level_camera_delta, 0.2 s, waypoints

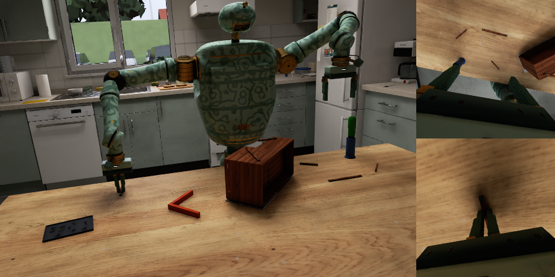R -386 525 1159, 0 100 0, -98 0 -19, 9. L 511 225 1262, 0 100 0, -98 0 -20, 110. Base. Camera 538, -2 28 96, 100 7 0

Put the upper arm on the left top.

R500500499500500500492 L500500500 B500500500
